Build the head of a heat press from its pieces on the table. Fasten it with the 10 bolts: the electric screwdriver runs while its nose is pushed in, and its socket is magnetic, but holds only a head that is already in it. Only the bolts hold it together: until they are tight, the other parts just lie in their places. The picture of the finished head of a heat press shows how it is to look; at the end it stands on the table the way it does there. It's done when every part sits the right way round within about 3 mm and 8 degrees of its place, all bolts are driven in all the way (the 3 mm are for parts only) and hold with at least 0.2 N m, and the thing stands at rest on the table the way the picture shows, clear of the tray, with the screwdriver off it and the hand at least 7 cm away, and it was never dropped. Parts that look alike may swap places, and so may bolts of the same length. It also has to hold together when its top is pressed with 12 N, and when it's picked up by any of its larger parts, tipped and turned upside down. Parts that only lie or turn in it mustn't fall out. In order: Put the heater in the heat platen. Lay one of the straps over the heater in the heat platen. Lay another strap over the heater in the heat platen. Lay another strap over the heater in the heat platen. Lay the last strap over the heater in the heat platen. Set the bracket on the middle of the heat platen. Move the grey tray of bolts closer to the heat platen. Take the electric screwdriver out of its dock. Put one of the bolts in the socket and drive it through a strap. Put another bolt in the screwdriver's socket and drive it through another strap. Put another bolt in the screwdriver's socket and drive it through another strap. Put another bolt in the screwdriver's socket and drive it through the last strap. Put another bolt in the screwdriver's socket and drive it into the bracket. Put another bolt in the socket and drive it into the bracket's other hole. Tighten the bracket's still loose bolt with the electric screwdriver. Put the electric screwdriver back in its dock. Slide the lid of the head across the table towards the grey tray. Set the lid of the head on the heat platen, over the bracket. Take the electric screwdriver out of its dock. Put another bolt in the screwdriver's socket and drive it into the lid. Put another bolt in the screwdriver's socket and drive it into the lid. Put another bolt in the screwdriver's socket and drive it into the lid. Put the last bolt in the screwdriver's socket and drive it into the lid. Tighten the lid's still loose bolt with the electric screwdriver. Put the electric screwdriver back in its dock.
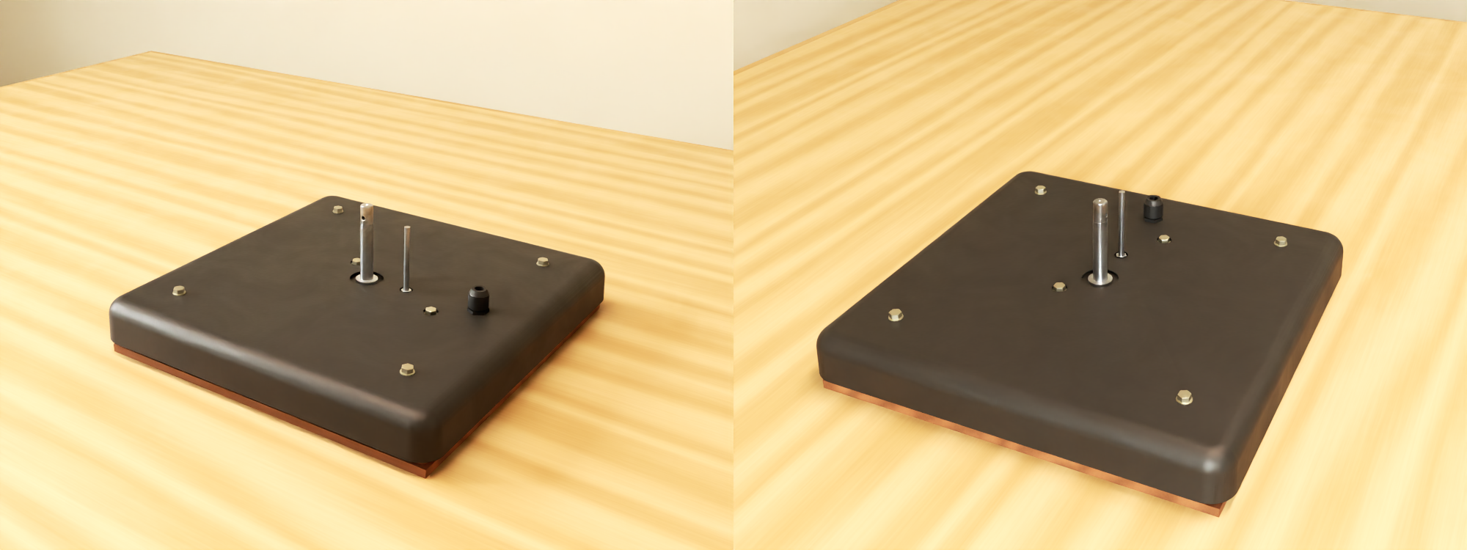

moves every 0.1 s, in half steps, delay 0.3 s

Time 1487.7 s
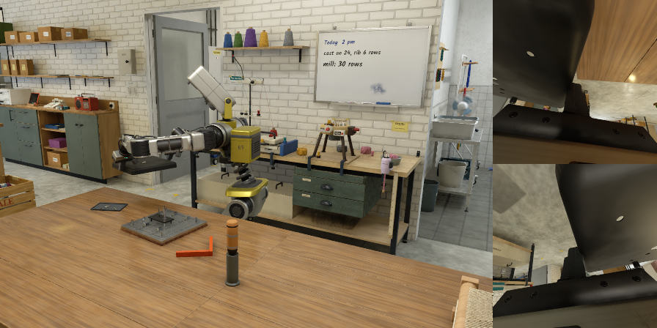C513 R386630811460581543425498434000e437601851 L331630765464581546423502436000e384581675

L525494526 B496501483
R488492486497496508500 B496501483
R487492487 B497500484
B497500485
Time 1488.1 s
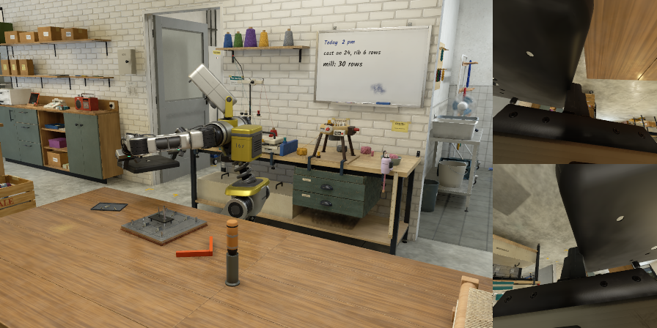C513 R391630816463581545421498439000e445601853 L334630773466581548420502440000e381581681

B497500485
R485492485 L525494518 B497500486
R485492485498494506500 L525494515 B497500488
R483492483 L525494513 B498500490
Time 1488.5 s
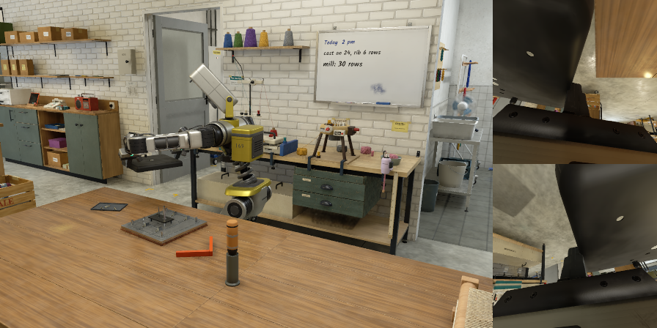C513 R395630820465581547418498442000e451601855 L336630779468581549417502444000e379581685

R483494483 L524494513506506494500 B498500491
R483494483498494508500 L524496513 B498500493
R482492484 L524496513504506496500 B499500495
R480492482 L524494510504506496500 B500500497
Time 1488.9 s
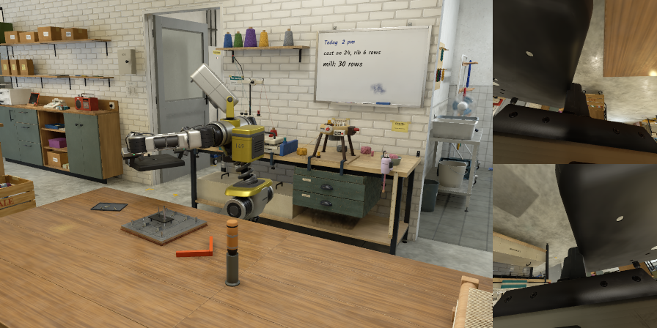C513 R399630823467581548416498446000e456601855 L339630784471581550415502448000e378581688

R480494482496492506500e490506494 L524496510
R482492482 L524496510e500502498 B500500499
B499500497
R486490488498496508500 L526492522 B498500494
